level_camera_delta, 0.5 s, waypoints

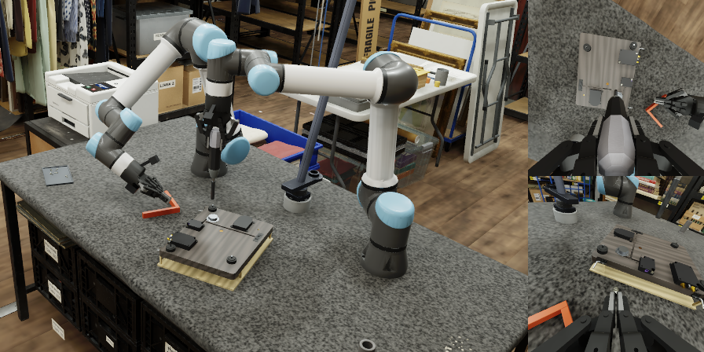R -250 931 1664, 83 52 -20, -11 -21 -97, 2. L -83 675 1567, 0 100 -2, -97 0 24, 32. Camera 1032, 4 44 90, 100 -9 0

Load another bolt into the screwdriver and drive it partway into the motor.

R595488432511509469498 L500499500500500500490
